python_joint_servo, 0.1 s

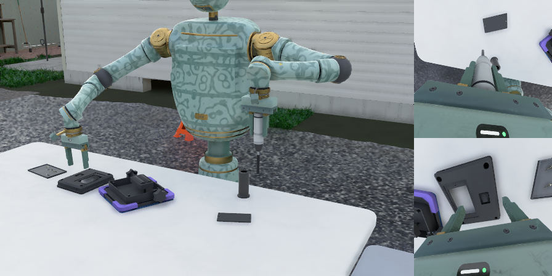R joints 43 53 -57 77 93 -86 49, 459 -395 78, 0 7 -100, -10 -99 -7, 84. L joints 58 76 -57 127 120 -114 86, 349 343 285, 0 0 -100, 0 -100 0, 34. Torso joints 407. Base. Camera 1796 974 742, -83 -48 -29, -50 87 -1
right.servo_j([0.756, 0.917, -0.991, 1.343, 1.625, -1.508, 0.855])
right.gripper.move(0.084)
left.servo_j([1.006, 1.321, -0.987, 2.214, 2.088, -1.996, 1.503])
left.gripper.move(0.034)
torso.move(0.407)
base.move(0.000, 0.000, 0.000)

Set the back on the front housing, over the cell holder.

right.servo_j([0.750, 0.913, -0.992, 1.338, 1.614, -1.497, 0.845])
left.servo_j([1.008, 1.321, -0.987, 2.215, 2.092, -1.999, 1.505])
left.gripper.move(0.000)
